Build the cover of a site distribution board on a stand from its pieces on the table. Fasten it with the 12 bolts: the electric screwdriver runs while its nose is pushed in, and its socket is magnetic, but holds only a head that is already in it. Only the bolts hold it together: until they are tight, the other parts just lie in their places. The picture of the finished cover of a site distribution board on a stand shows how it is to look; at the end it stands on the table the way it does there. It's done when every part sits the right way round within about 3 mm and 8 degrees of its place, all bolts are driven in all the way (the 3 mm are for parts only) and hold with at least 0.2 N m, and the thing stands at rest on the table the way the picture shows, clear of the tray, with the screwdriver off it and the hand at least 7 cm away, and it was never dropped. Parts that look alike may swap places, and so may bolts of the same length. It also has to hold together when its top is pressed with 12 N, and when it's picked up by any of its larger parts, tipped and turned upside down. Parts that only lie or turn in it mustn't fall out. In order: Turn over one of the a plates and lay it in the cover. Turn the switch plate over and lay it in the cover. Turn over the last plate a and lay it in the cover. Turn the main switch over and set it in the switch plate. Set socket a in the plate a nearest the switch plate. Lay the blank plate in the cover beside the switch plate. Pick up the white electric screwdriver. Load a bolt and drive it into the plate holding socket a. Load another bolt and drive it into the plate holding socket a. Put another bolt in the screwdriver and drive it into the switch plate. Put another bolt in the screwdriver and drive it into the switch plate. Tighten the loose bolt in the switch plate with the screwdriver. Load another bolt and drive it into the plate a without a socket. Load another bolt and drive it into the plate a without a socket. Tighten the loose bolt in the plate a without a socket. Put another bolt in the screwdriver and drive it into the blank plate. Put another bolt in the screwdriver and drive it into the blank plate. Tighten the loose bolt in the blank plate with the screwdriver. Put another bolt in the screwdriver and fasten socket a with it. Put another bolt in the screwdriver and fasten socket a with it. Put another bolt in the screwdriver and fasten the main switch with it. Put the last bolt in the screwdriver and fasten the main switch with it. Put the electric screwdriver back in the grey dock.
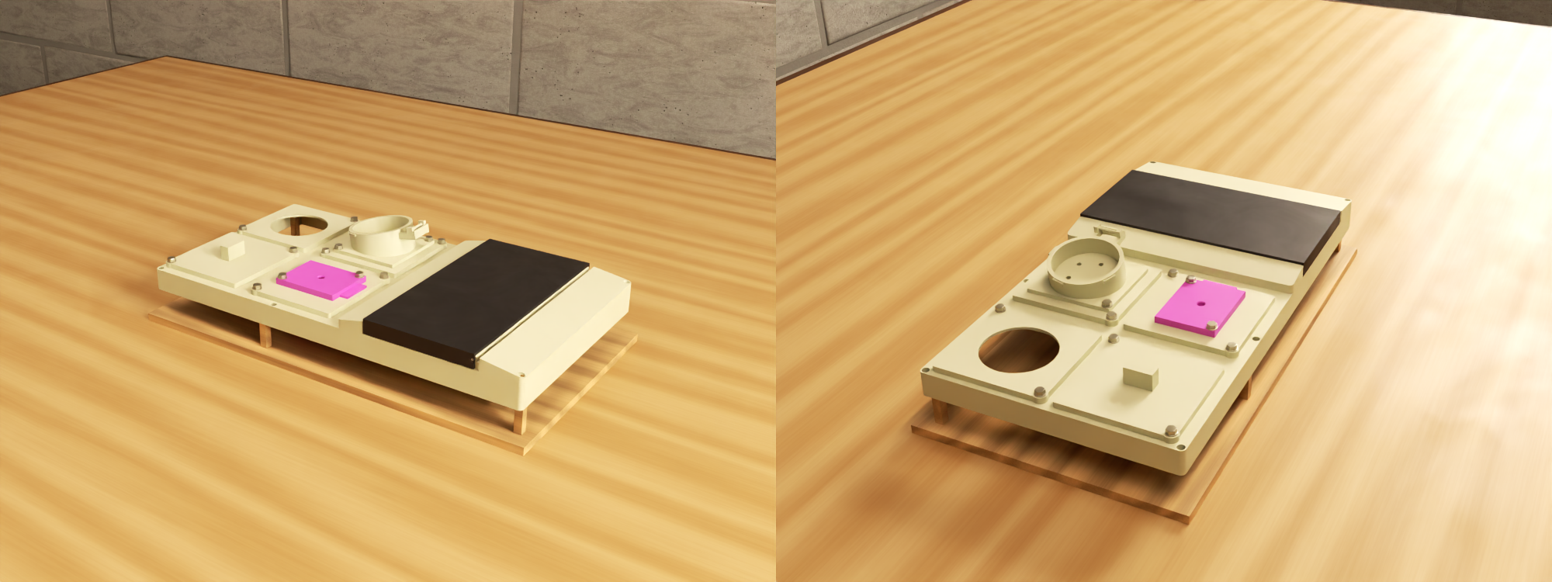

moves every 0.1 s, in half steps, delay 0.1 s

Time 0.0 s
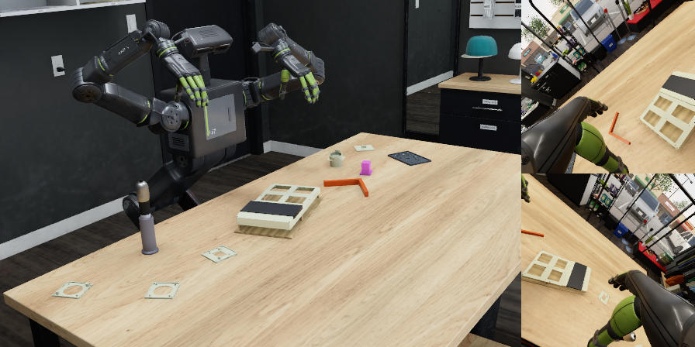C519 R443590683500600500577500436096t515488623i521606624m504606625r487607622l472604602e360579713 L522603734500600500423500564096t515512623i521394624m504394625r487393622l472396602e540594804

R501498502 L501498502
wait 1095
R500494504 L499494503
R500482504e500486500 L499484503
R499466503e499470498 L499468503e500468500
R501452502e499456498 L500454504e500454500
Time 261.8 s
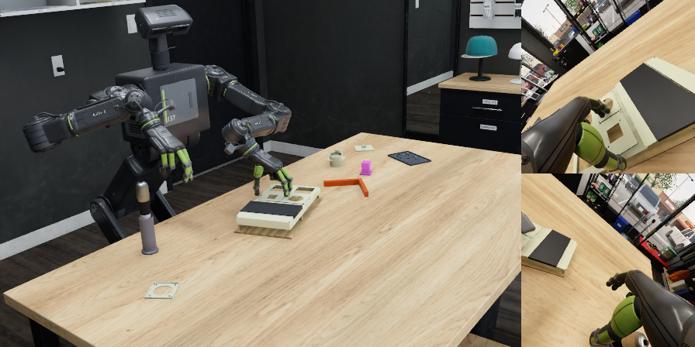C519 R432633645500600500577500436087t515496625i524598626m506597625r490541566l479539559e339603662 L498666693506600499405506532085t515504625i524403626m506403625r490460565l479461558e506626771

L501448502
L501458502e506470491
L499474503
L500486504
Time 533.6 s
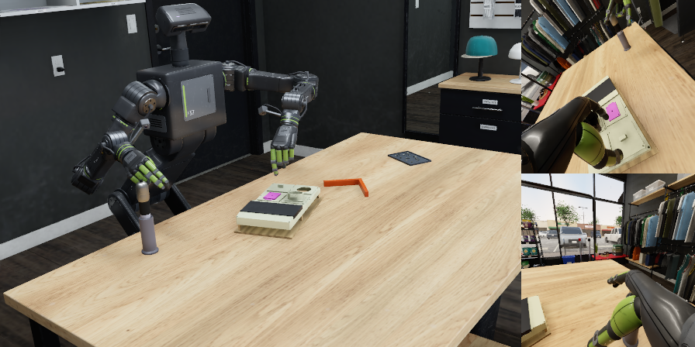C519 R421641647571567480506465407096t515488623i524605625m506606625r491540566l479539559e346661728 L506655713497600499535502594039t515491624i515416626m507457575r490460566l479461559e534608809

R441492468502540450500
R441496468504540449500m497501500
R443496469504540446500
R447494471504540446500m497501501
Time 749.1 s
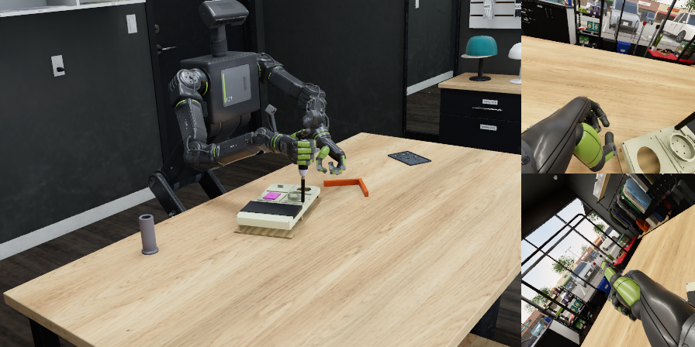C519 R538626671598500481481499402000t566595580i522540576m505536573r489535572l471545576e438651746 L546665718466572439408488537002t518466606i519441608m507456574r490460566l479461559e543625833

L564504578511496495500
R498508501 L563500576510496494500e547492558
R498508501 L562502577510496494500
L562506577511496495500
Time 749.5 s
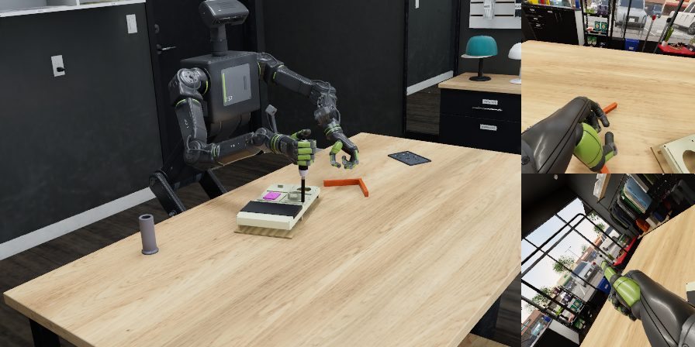C519 R538626671598501481481499402000t566595580i522540576m505536573r489535572l471545576e437651747 L562666737472579445406489532002t518466606i519441608m507456574r490460566l479461559e557624850

L564510578511496495500
L563508576510496494500e533490557
L563506576510496494500
R498508501 L566502577511496495500
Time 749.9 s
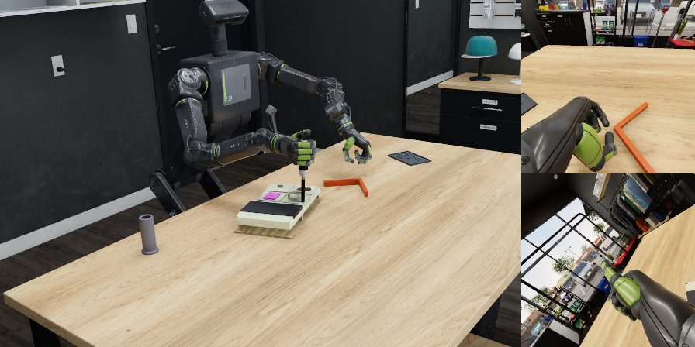C519 R538626671598501481481499402000t566595580i522540576m505536573r489535572l471545576e437651746 L576669754477584451404491528002t518466606i519441608m507456574r490460566l479461559e564623863

R498508501 L562502574511496495500
L559508574510496494500e518486552
L560512578510496494500
R498508501 L561512580511496495500
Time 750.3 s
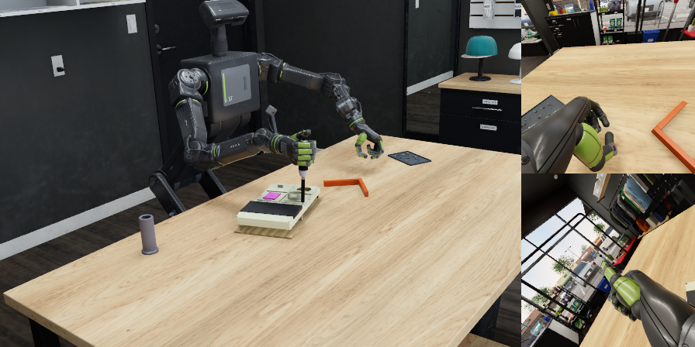C519 R538626671598501481481499402000t566595580i522540576m505536573r489534572l471545576e437651746 L590671770482588457403493524002t518466606i519441608m507456574r490460566l479461559e568620876

R497508502 L560512578511496495500
L559510574510496494500
R497510499 L562506574510496494500e506486544
L563502576510496494500
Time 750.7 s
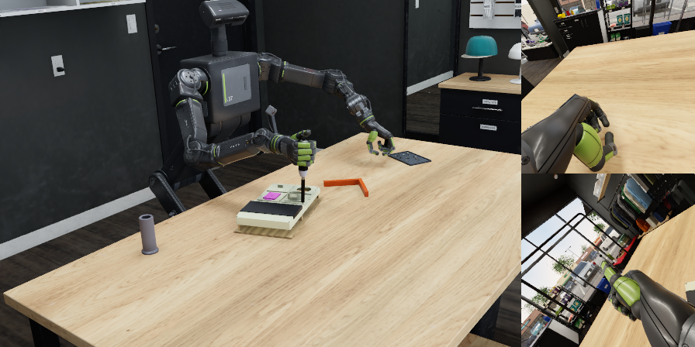C519 R538627672598501481481499402000t566595580i522540576m505536573r489534572l471545576e437651747 L602673786487592463402495521002t518466606i519441608m507456574r490460566l479461559e569620884

L567504579510496494500
R497510502 L564512578511496495500
L558510568509496495500
L548504555509496495500e501490521
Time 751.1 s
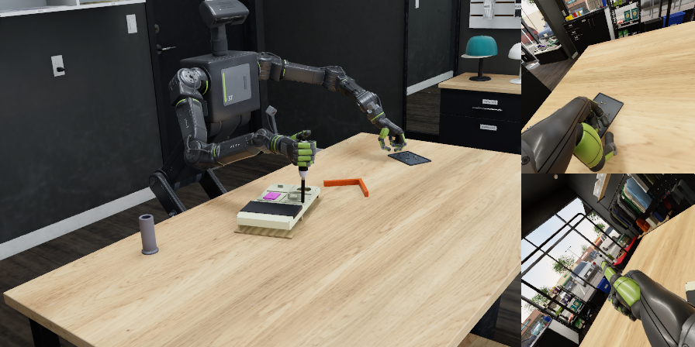C519 R538627672598501481481499402000t566595580i522540576m505536573r489534572l471545576e437651747 L618676805492595471402497518002t518466606i519441608m507456574r490460566l479461559e569617895

L531500539
R497510502 L518498526503498498500
R498510501 L508500514
hold
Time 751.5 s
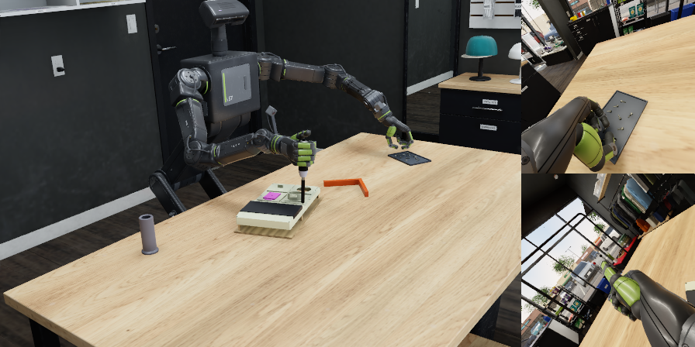C519 R538627672598501481481499402000t566595580i522540576m505535573r489534572l471545576e437651747 L624677813494596474401498516002t518466606i519441608m507456574r490460566l479461559e569616898

R497510499 L497498499
hold
R497510499
hold
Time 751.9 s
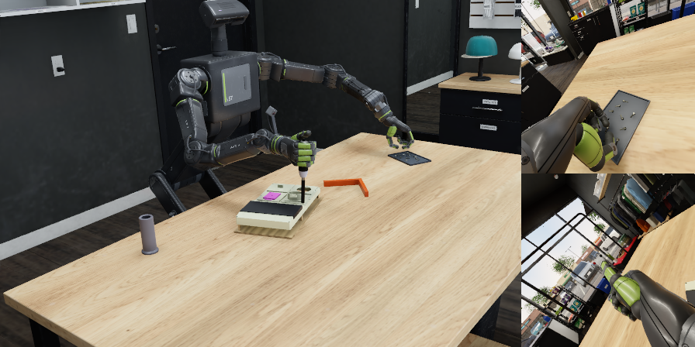C519 R538627672598501481481499402000t566595580i522540576m505535573r489534572l471544576e438651747 L625677813494596474401498516002t518466606i519441608m507456574r490460566l479461559e569616898

R497510499
hold
hold
hold
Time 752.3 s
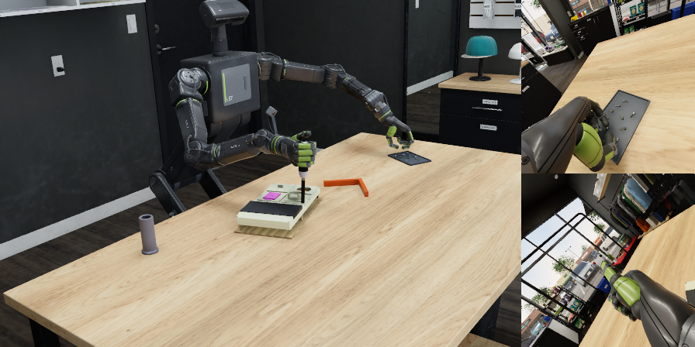C519 R538627672598501481481499402000t566595580i522540576m505535573r489534572l471544576e438651747 L625677813494596474401498516002t518466606i519441608m507456574r490460566l479461559e569616898

hold
hold
Rr500500496
Ri500501495m500502494l500499499
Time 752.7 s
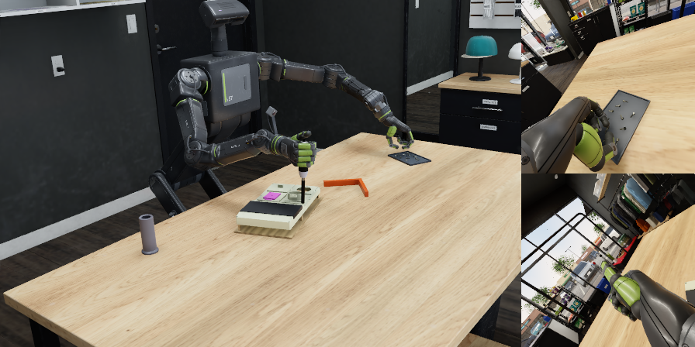C519 R538627672598501481481499402000t566595580i522539576m505535572r489534571l471544575e437651747 L624677813494596474401498516002t518466606i519441608m507456574r490460566l479461559e569616898

R497512499r500501496
hold
R496512500l500499498
hold
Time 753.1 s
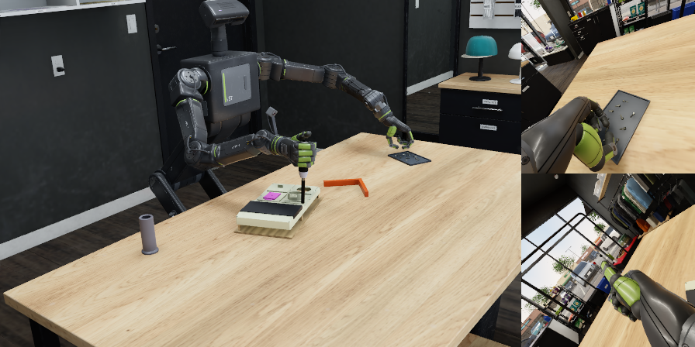C519 R538628672598501481481499402000t566595580i522539576m505535573r489534571l471544575e438651747 L624677813494596474401498516002t518466606i519441608m507456574r490460566l479461559e569616898

hold
hold
hold
hold
